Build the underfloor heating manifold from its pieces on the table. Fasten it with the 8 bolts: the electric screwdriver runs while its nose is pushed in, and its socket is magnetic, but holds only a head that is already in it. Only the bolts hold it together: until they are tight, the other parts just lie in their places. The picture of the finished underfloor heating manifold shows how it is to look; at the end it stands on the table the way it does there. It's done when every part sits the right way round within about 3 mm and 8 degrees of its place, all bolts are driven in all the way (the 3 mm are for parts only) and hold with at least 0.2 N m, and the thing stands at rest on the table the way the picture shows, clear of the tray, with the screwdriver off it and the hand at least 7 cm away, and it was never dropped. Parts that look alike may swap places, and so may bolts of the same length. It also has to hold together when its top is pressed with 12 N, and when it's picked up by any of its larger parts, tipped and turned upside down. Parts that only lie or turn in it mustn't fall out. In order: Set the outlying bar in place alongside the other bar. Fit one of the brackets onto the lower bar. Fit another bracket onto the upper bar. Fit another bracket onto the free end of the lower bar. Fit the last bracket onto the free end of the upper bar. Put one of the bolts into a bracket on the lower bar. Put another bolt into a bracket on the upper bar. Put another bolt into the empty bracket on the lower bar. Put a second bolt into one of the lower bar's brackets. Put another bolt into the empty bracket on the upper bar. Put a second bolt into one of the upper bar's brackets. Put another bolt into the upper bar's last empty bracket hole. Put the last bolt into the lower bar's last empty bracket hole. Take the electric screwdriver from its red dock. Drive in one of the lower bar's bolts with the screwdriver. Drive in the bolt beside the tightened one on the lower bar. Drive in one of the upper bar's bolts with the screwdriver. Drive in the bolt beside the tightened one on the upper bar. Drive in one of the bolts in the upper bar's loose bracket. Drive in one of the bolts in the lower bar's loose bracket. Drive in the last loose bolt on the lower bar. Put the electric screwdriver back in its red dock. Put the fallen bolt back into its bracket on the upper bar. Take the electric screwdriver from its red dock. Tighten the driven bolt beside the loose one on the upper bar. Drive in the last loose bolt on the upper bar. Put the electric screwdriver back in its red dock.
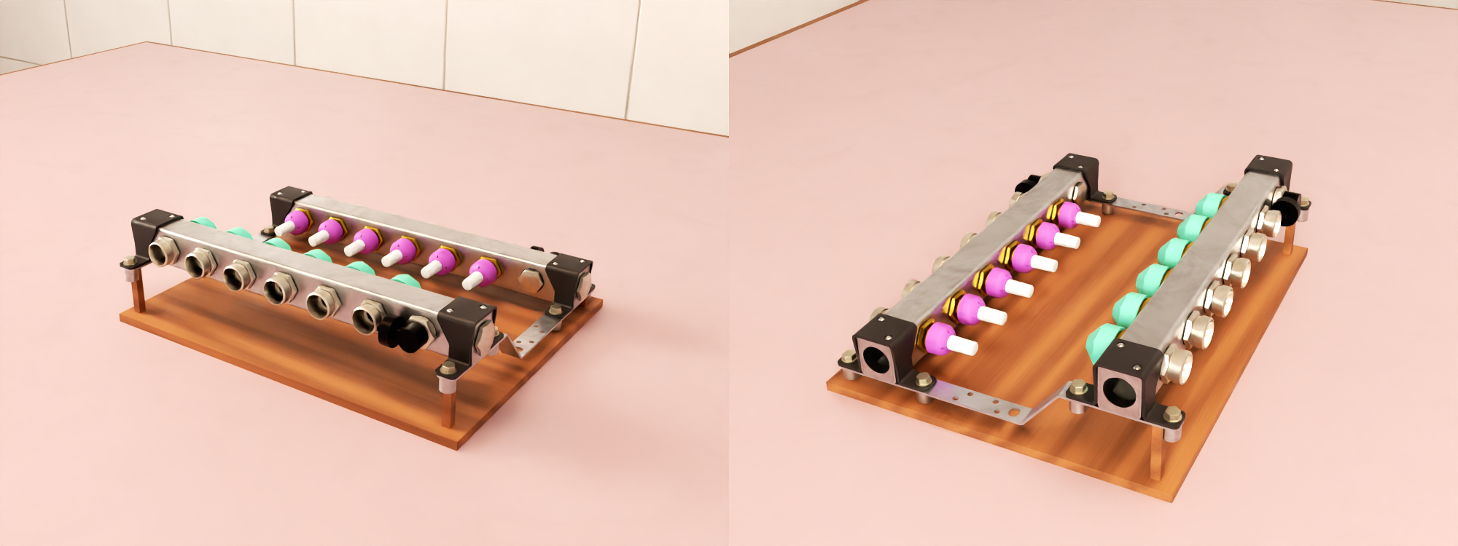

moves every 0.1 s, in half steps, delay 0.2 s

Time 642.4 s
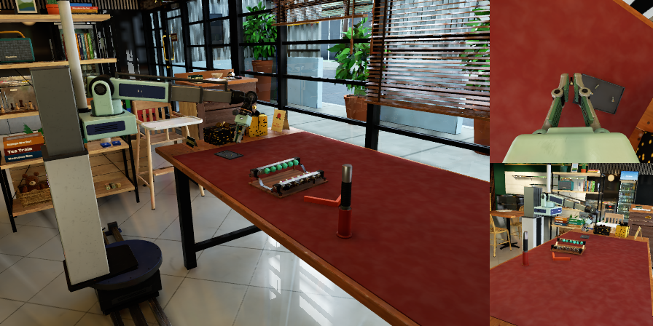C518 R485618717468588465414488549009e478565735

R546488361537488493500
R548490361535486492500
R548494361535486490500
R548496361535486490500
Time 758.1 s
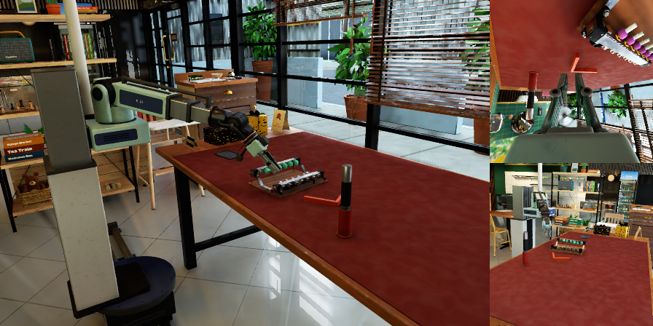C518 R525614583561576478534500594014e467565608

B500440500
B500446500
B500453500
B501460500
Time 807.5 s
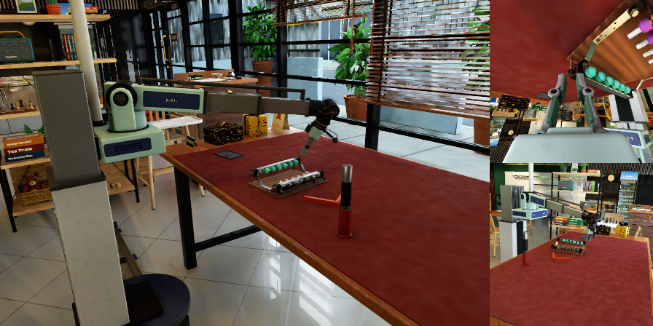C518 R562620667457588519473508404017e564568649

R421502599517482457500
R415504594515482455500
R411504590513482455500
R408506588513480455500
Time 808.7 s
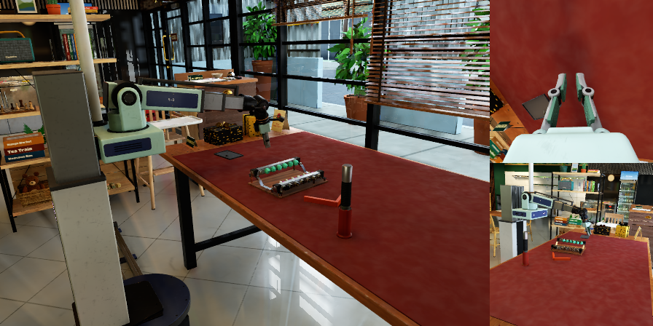C518 R520622710517593533520529406017e492564677

R389506570501482452500
R389504564501482452500
R388506560499482452500
R384508554499484452500
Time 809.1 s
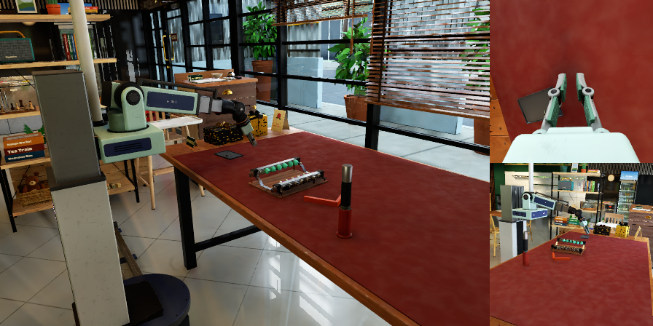C518 R502623721537585536536523410017e466568684

R378510550497484454500
R379518544497486458500
R383528540497488462500
R402542531498490472500
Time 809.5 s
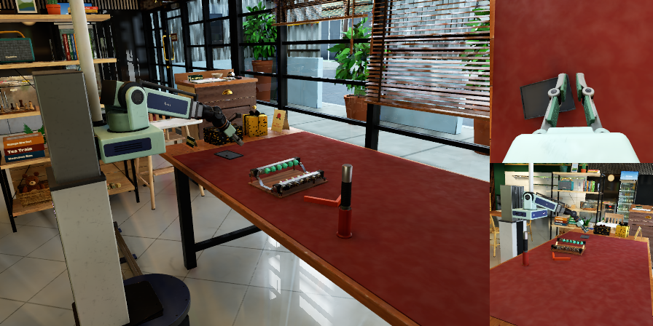C518 R484624730555574539548510413017e442573688

R428554525499494480500
R455556515
R477554510
R490538503
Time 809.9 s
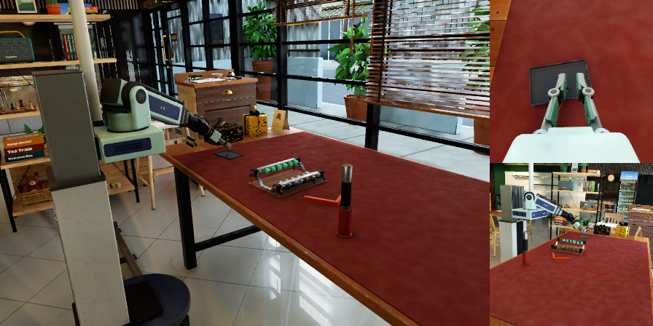C518 R469631735564565541553501415017e423582691

R496522502
hold
R500504500
hold
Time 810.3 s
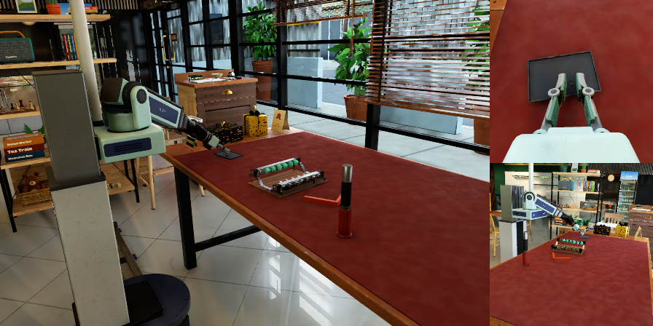C518 R467637736565564542554501416017e420588692

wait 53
R500502500
R500508500
R500512500
R500514500
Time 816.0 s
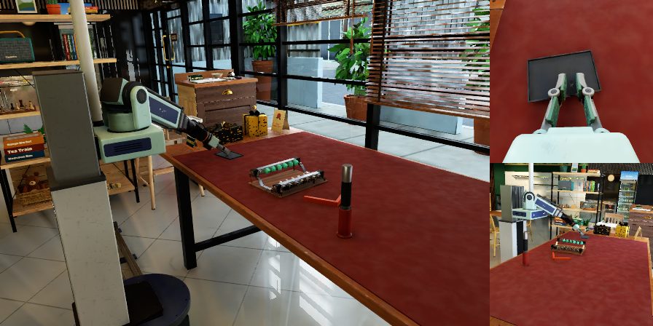C518 R467637736564564542554501416017e421589692

R500512500
R500512500
R500510500
R500510500
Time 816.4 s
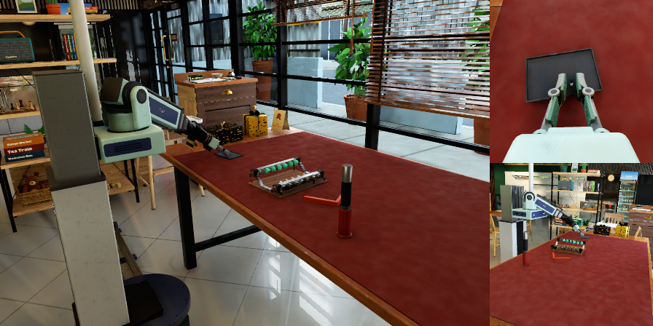C518 R467639736565564542554501416017e421590692

hold
R500506500
hold
hold
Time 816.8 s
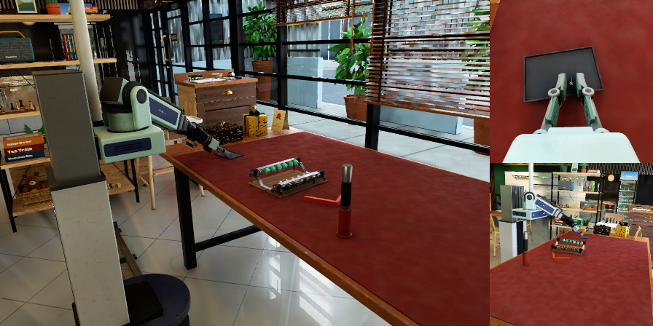C518 R467641736564564542554501416017e421592692

hold
R500502500500500500491
R500502500500500500491
R500502500500500500491
R498498500
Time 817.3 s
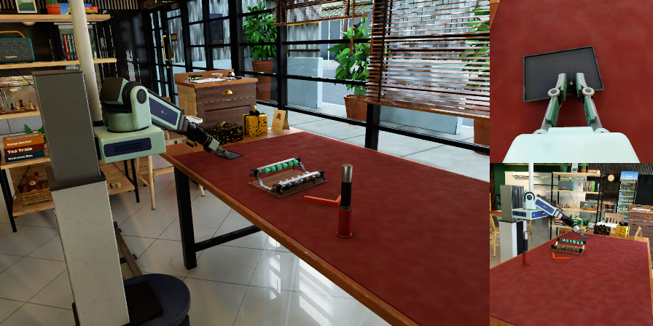C518 R467641736565564542554501416017e421592692

hold
hold
R502502500
hold
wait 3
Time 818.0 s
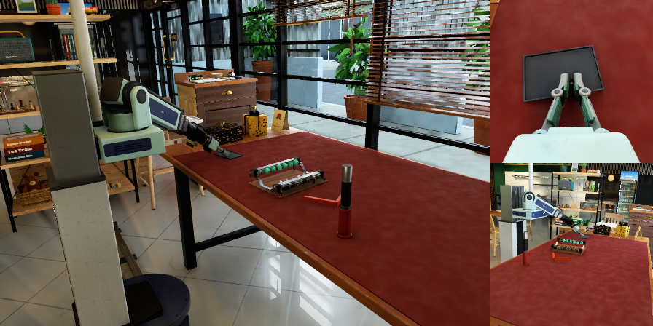C518 R467641736565564542554501416009e421592692

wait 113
R500498500
R500484500
R504468500
R510448495500500502500
R525436488500500504500
R548426477501502508500
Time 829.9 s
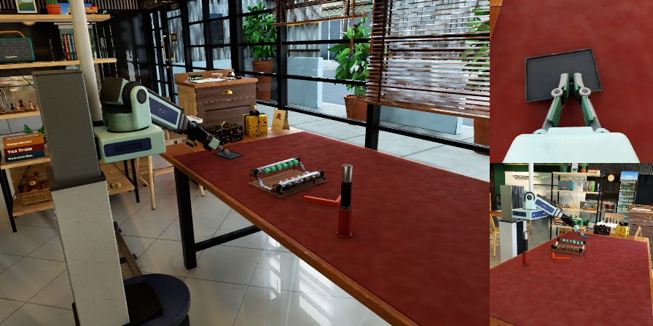C518 R467638736565564542554501416009e421590692

R571426465503504514500
R595430455506508523500
R610438448508512531500
R620448442508514535500
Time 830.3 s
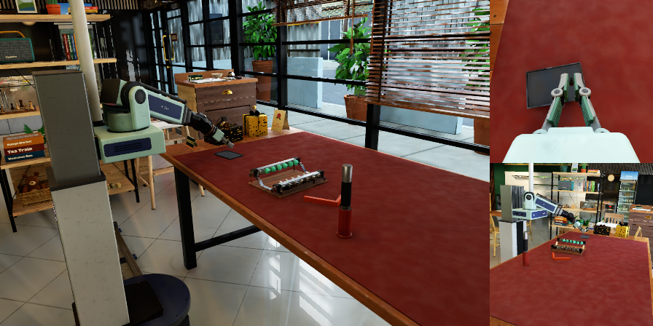C518 R475627732562567541552504415009e426580689

R623456436507516539500
R621464430507516541500
R619472426507518541500
R618478420505518542500
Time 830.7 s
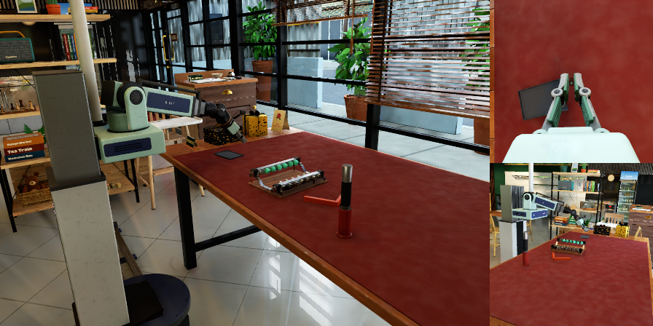C518 R494619722551577539543516411009e446569683

R618482416505520542500
R616486412503520542500
R615490408501522540500
R613492406499522540500
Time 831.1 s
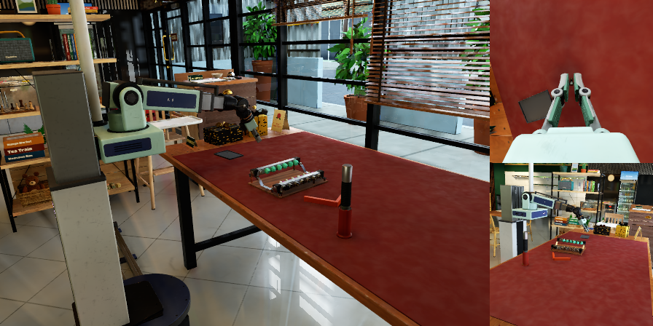C518 R513615709536586537528527408009e469563675

R611494402499522540500
R611496402497522540500
R609500399497522542500
R607504397495522542500
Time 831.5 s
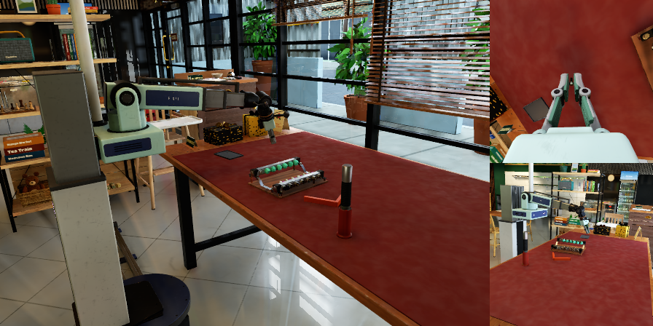C518 R533614692518593533508532406009e500558663

R608504395493524542500
R606506391493524540500
R604508389491524539500
R600510389489522539500
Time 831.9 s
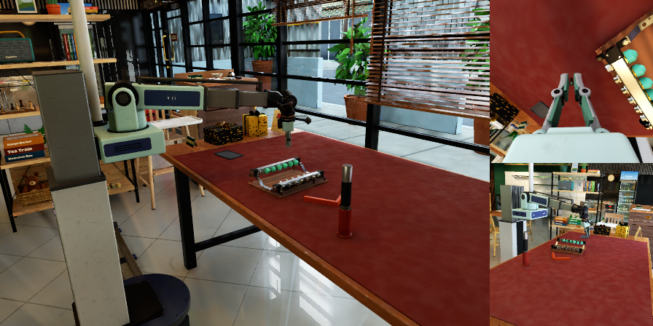C518 R550615676501596529489529405009e526558652

R598510387489522539500
R594510384487522539500
R591512380487524539500
R583516377485522539500
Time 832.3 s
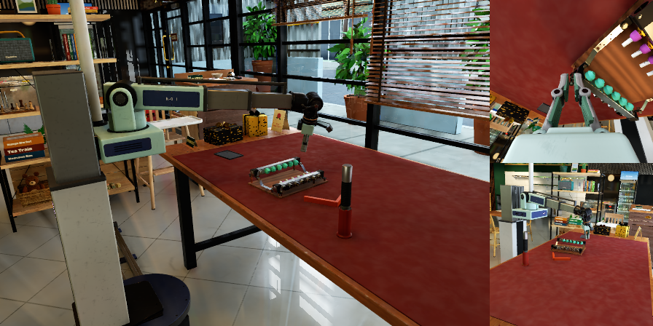C518 R564616660486595526474522406009e545559643

R577522377485522537500
R569534380488518529500
R558546394490514523500
R542558419493508516500
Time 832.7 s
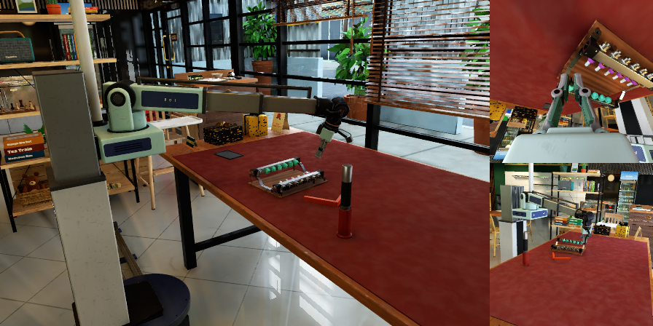C518 R578620639467592522458506410009e572565625

R524566446
R510566473496502504500
R499556492
R494546502
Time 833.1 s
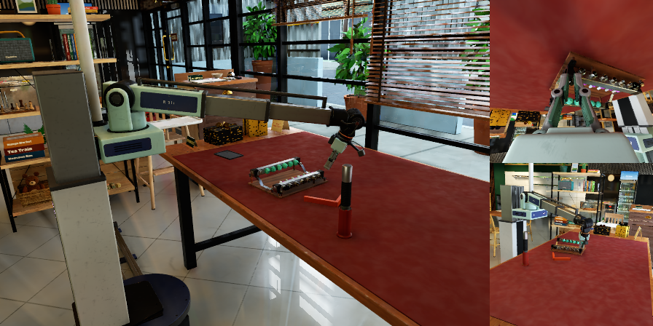C518 R583628628462590521454501411009e580572617

R494534504
R496522504
hold
hold
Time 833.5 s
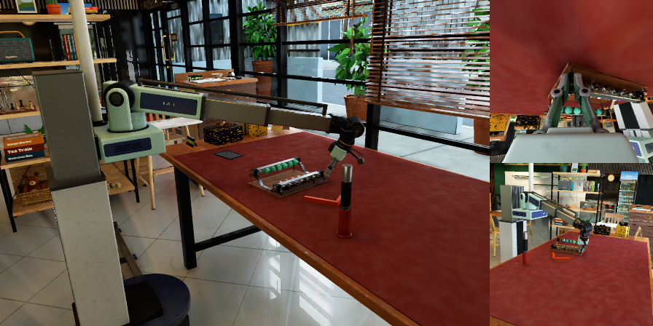C518 R583635628462590520454500411009e580579616

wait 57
R500500500500500502500
R500502500
hold
R500504500
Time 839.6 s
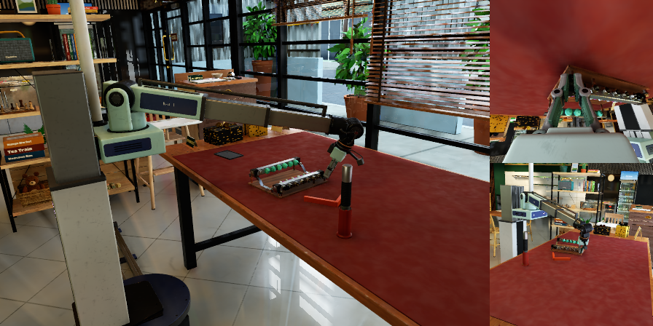C518 R582636628462590520454500411009e580580616

R500504500
R500504500
R500504500
R500504500
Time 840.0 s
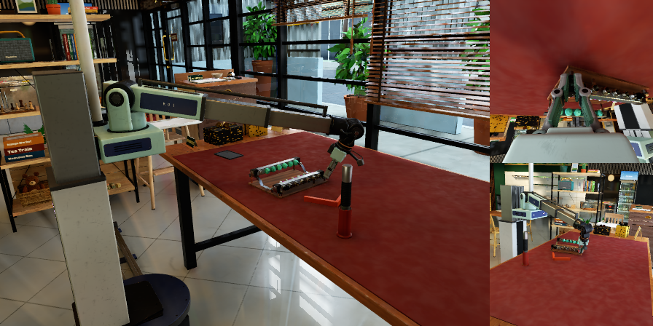C518 R582637628461590520454499411009e580581616

R500506500
R500506500
R500508500
hold
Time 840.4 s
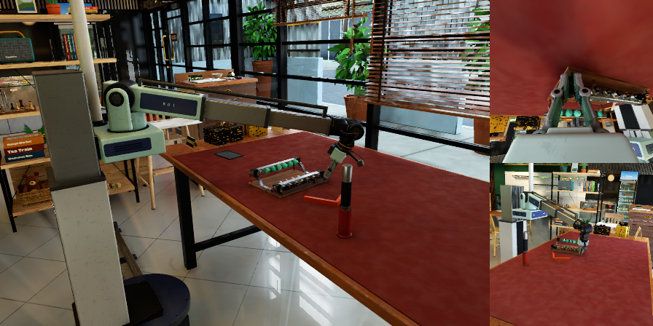C518 R582637628461590520454499411009e580581616

R500506500
hold
hold
hold
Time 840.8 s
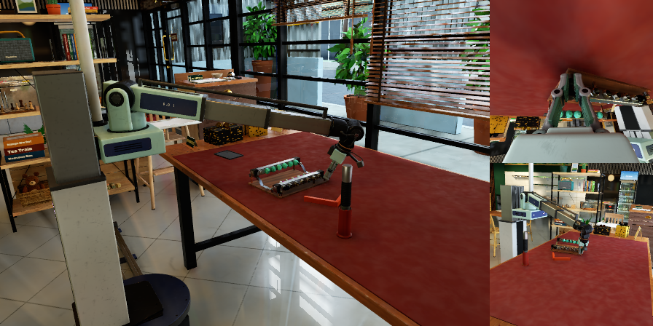C518 R582638628461590520454499411009e580582616

hold
hold
hold
hold
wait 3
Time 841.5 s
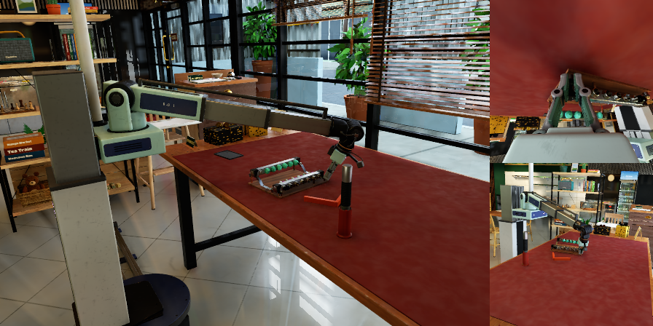C518 R582639628461590520454499411009e581583616

hold
hold
hold
hold
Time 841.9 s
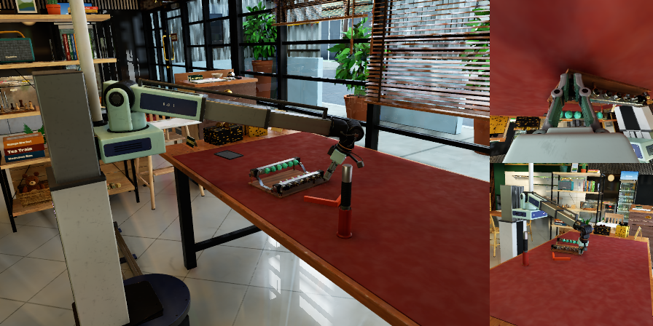C518 R582639628461590520454499411009e581583616

hold
hold
hold
hold
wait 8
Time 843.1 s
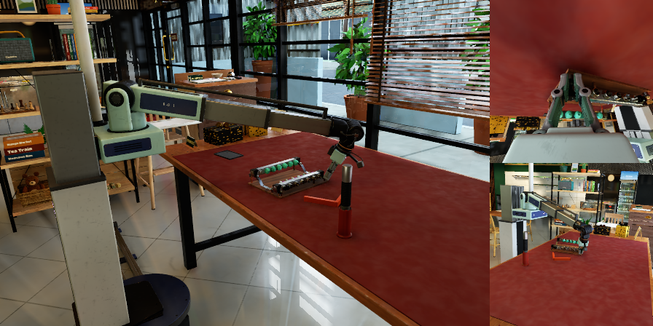C518 R582639628461590520454499411009e581583616

hold
hold
hold
hold
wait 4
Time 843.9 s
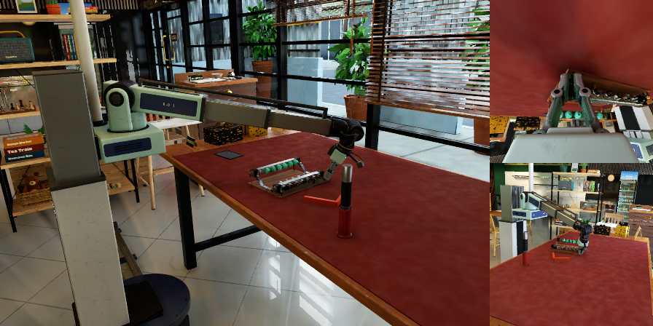C518 R582639628461590520454499411009e581583616

hold
hold
hold
hold
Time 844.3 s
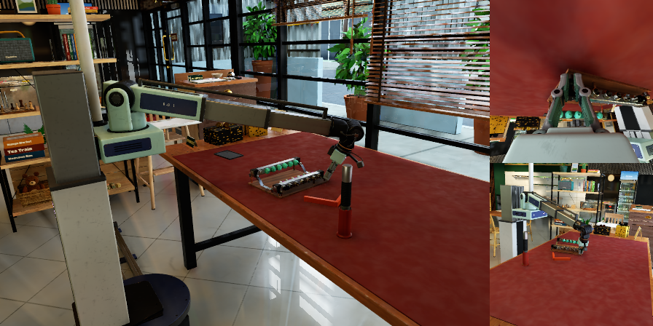C518 R582639628461590520454499411009e581583616

hold
hold
hold
hold
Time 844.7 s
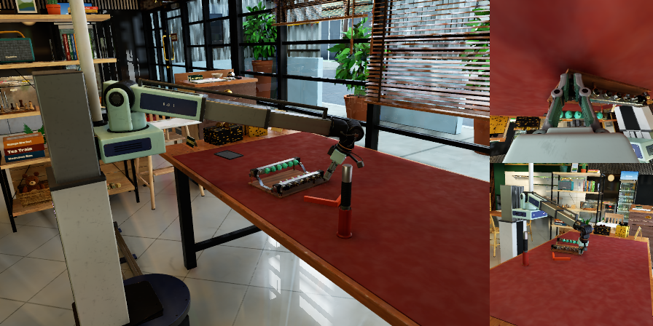C518 R582639628461590520454499411009e581583616

hold
hold
hold
hold
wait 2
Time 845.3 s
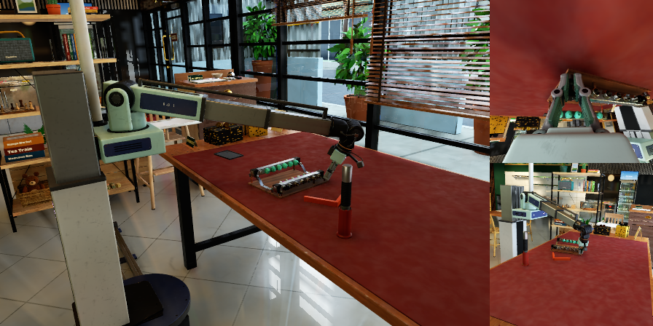C518 R582639628461590520454499411009e581583616

hold
hold
hold
hold
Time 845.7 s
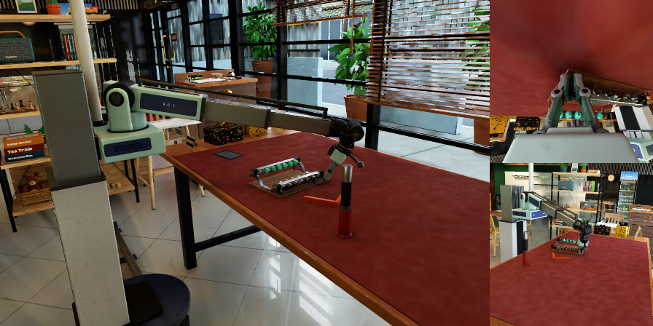C518 R582639628461590520454499411009e581583616

hold
hold
R500500500500500500504
hold
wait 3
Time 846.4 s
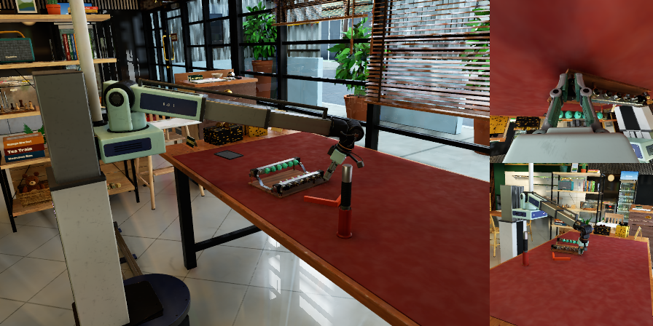C518 R582639628461590520454499411013e581583616

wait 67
R504494498
R508484497
R513468491
R515454485500500500533
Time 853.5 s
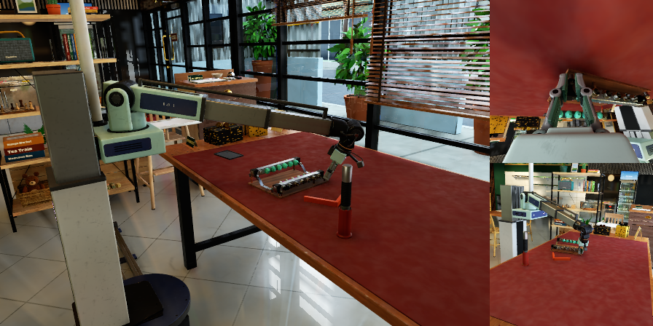C518 R583638628461590520454499411013e581582616

R514442467498502500500
R514432449496506500500
R507424424492512497500
R501420404488520495500
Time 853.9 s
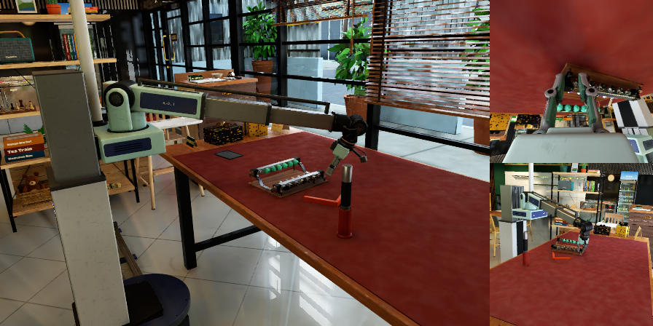C518 R585630624461590519453499412048e583574613

R496420389484526493500
R490424381482530493500
R486430379481532491500
R485432375481532491500
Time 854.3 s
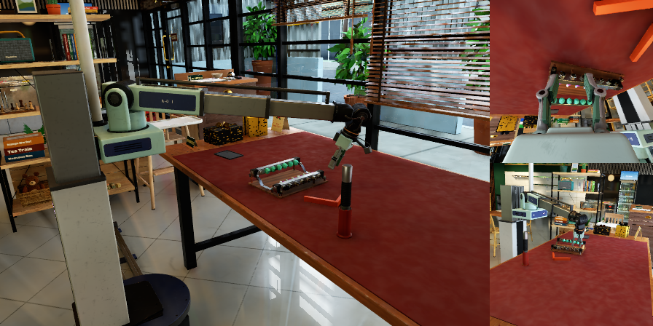C518 R585619610466592518444495417046e581565603

R483434372481534491500
R481436370483534491500
R479440370483534489500
R479440370485534489500
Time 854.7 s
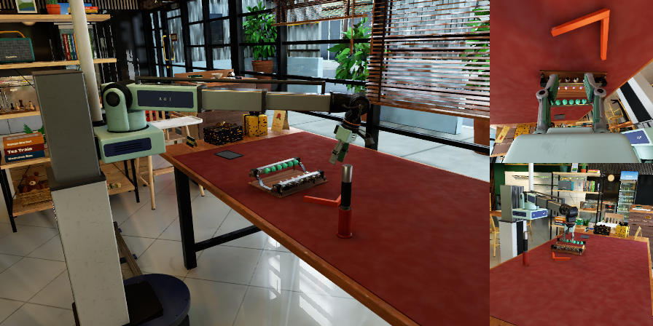C518 R583608590474595514430491430046e575553588

R481440370485534489500
R483438370485534489500
R481438368485534489500
R479438370487534489500
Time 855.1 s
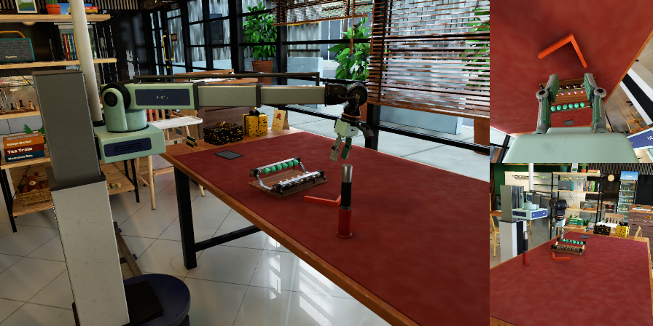C518 R580598570482598510417490445046e567544572

R479438368487536487500
R479442368489536487500
R479444368489536487500
R479446368489536487500
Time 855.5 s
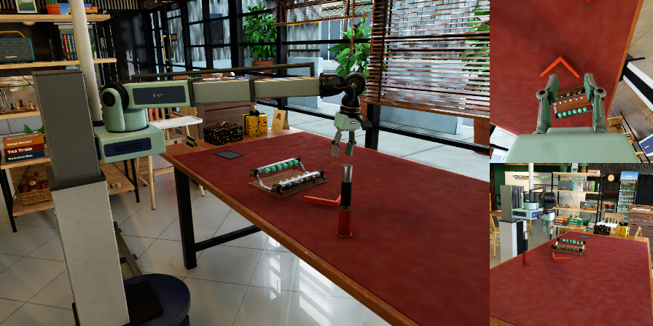C518 R577588549490599506408493463046e560534556

R481454370491532487500
R483462376493526489500
R485480393495518492500
R488502413496512496500
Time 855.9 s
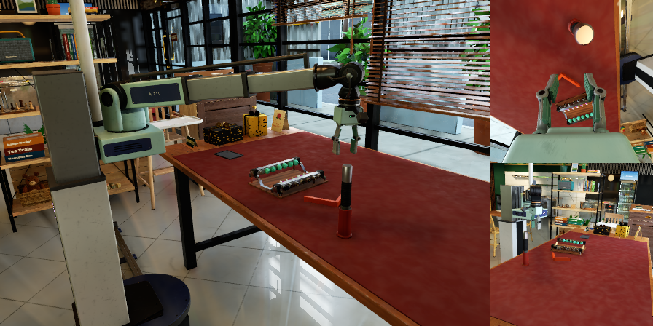C518 R573580528498600502402498481046e553526539

R492520439
R495532464
R497528482
R498518494
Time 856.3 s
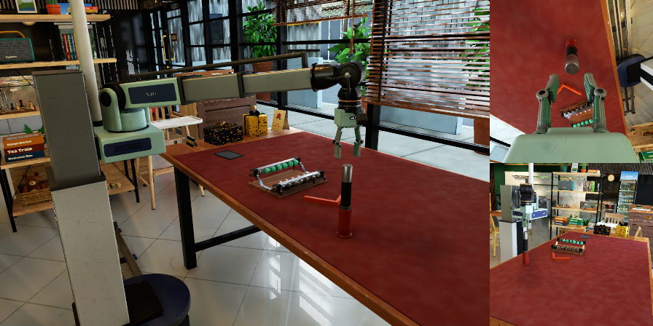C518 R572580515500600500401500488046e550525527

hold
hold
hold
hold
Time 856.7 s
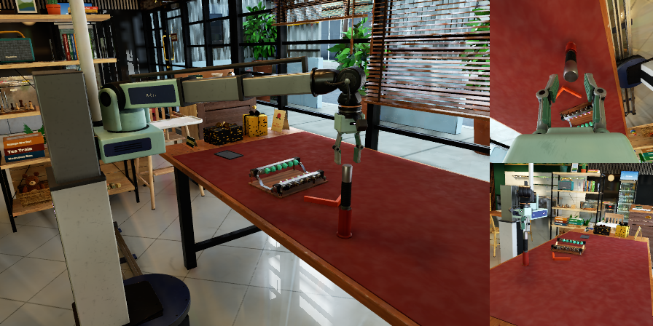C518 R571583513500600500401500488046e550528525

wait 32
R502504500
R502510500
R502522500
R502540500
R500556500
R500568500
